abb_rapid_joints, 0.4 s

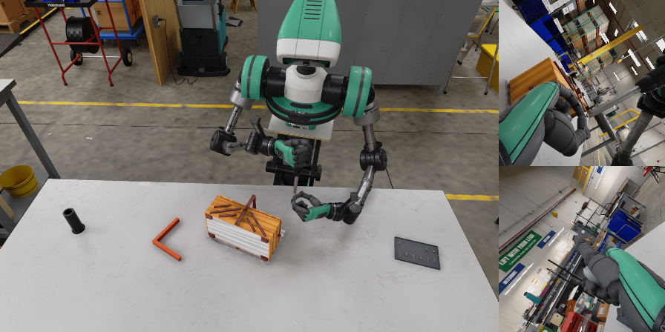R joints 43 19 -31 115 88 -34 59, 457 95 395, -34 91 21, 94 33 9, 0, tips 67 95 79, 21 34 73, 5 30 62, -11 29 60, -28 39 70. L joints 21 23 -16 92 125 -60 6, 479 39 164, -39 -89 21, -92 40 -4, 0, tips 19 -41 106, 19 -53 107, 6 -45 63, -10 -43 56, -22 -41 51. Torso joints 206. Base. Camera 1273 101 1053, -70 -19 -69, -26 97 -1
T_ROB_R: MoveAbsJ [43.0,19.1,-31.0,115.2,87.5,-34.0,58.7], vmax, fine, tool0;
T_ROB_R: g_MoveTo 0.0;
T_ROB_R: Set_thumb [67.2,95.1,79.0];
T_ROB_R: Set_index [21.2,33.9,72.7];
T_ROB_R: Set_middle [5.2,30.2,62.2];
T_ROB_R: Set_ring [-11.1,29.1,60.4];
T_ROB_R: Set_little [-27.7,38.7,70.4];
T_ROB_L: MoveAbsJ [20.8,23.3,-16.5,91.6,125.0,-59.8,5.8], vmax, fine, tool0;
T_ROB_L: g_MoveTo 0.0;
T_ROB_L: Set_thumb [18.6,-40.8,105.7];
T_ROB_L: Set_index [19.4,-53.2,107.2];
T_ROB_L: Set_middle [6.3,-44.7,62.9];
T_ROB_L: Set_ring [-9.8,-42.7,55.7];
T_ROB_L: Set_little [-21.8,-41.4,51.0];
Set_torso [206.1];
Set_base [0.0,0.0,0.0];

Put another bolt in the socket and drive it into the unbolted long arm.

T_ROB_R: MoveAbsJ [43.2,19.2,-31.0,115.2,87.3,-34.1,58.9], vmax, fine, tool0;
T_ROB_R: Set_thumb [64.4,95.7,79.5];
T_ROB_R: Set_index [21.5,35.6,68.1];
T_ROB_R: Set_middle [5.2,32.2,58.9];
T_ROB_R: Set_ring [-11.1,30.1,57.9];
T_ROB_R: Set_little [-27.8,39.6,67.6];
T_ROB_L: MoveAbsJ [17.4,17.9,-13.6,91.0,127.9,-59.1,-0.8], vmax, fine, tool0;
T_ROB_L: Set_thumb [19.5,-46.5,102.5];
T_ROB_L: Set_index [20.3,-48.5,104.9];
T_ROB_L: Set_middle [6.3,-44.5,62.7];
T_ROB_L: Set_ring [-9.9,-42.1,55.8];
T_ROB_L: Set_little [-21.4,-41.4,51.0];
Set_base [0.1,0.0,0.0];
